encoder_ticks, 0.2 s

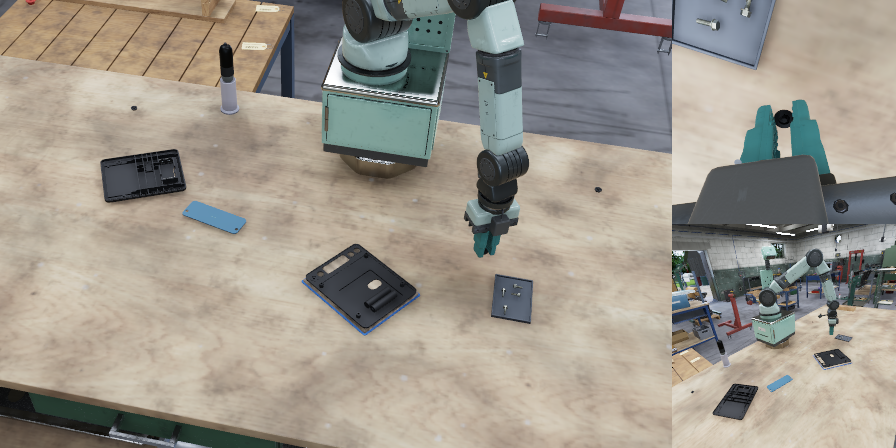R joints -42 51 0 111 0 18 14, 330 269 61, 1 1 -100, 48 -88 0, 15. Camera 1547 169 1249, -71 -12 -69, -20 98 3
1570,2629,2048,3310,2048,2250,2202,15

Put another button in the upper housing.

1621,2607,2033,3378,2094,2207,2244,12
